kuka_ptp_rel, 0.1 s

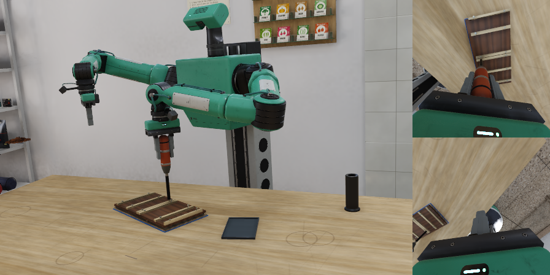R joints 121 56 -116 113 -74 85 77, 519 -291 273, 0 0 -100, -41 -91 0, 0. L joints 76 43 -73 115 83 -101 135, 518 172 190, 1 0 -100, 90 -43 1, 34. Torso joints 597. Base. Camera 1435 1323 528, -68 -70 -19, -70 71 -8

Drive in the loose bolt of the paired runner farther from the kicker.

L: GRIP(0.2)
